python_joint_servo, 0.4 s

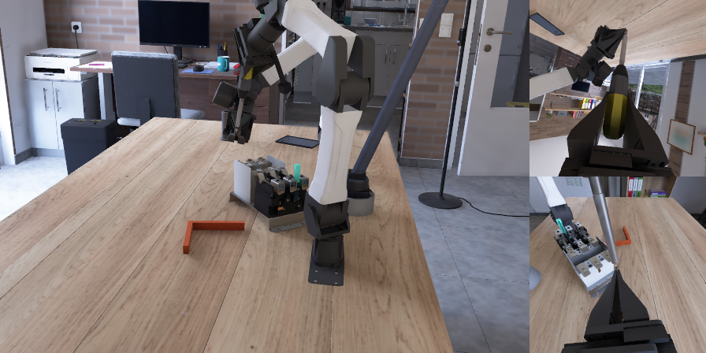R joints 11 0 127 30 27 104, 326 -72 931, 0 91 -41, 98 9 19, 1. L joints 53 -7 78 52 90 2, 286 -3 1092, 50 -67 -55, 79 62 -3, 30. Camera 65 1336 1302, 12 -94 -33, -99 -14 3
right.servo_j([0.199, 0.001, 2.213, 0.525, 0.465, 1.808])
right.gripper.move(0.001)
left.servo_j([0.926, -0.129, 1.368, 0.912, 1.572, 0.039])
left.gripper.move(0.030)

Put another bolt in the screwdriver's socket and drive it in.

right.gripper.move(0.000)
left.servo_j([0.926, -0.108, 1.368, 0.912, 1.573, 0.039])
left.gripper.move(0.020)
